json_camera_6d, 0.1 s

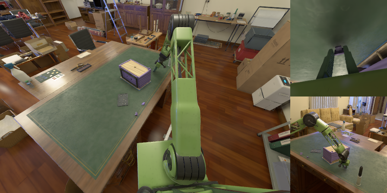R 115 -323 1197, -37 49 79, -32 73 -61, 28. Base. Head -5 50. Camera 737, 0 -64 -77
{"arm": {"position": [0.115, -0.323, 1.197], "rotation": [0.872, 0.476, 0.109, -0.321, 0.728, -0.606], "gripper": 0.028}, "base": [0.000, 0.000, 0.000], "head": [-0.088, 0.874]}

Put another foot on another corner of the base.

{"arm": {"position": [0.113, -0.329, 1.190], "rotation": [0.925, 0.374, 0.069, -0.261, 0.756, -0.601], "gripper": 0.000}, "base": [0.000, 0.000, 0.000], "head": [-0.089, 0.874]}
